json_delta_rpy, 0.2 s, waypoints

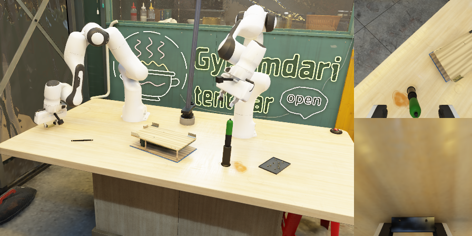R 379 -770 16, -7 -25 -97, 95 -30 0, 49. L 520 305 336, 29 -39 -87, -72 -69 7, 64. Camera 1814 463 717, -90 -27 -34, -29 96 3

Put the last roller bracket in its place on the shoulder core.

{"right": {"position": {"x": 1.1, "y": 1.9, "z": 9.2}, "rotation": {"roll": 0.1, "pitch": -0.1, "yaw": 0.0}, "grip": 0.56}, "left": {"position": {"x": 2.2, "y": -12.9, "z": -2.7}, "rotation": {"roll": -1.4, "pitch": 1.4, "yaw": 2.1}, "grip": 0.87}}
